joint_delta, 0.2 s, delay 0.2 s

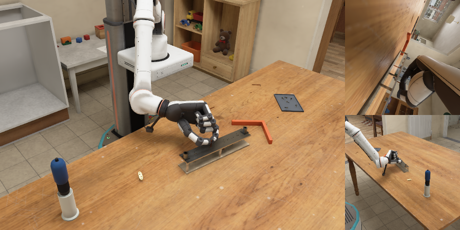R joints 44 50 95 73 83 112, 727 -304 71, 95 -16 -27, 17 99 0, 0, tips 25 58 154, 27 74 157, 9 64 89, -14 61 79, -31 59 73. Torso joints 448. Base. Camera 1223 -973 717, -60 58 -55, 69 73 1

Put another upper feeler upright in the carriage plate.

R497500500501483522500t501504498i501497498m500500500r500500499l501500501 B500500500
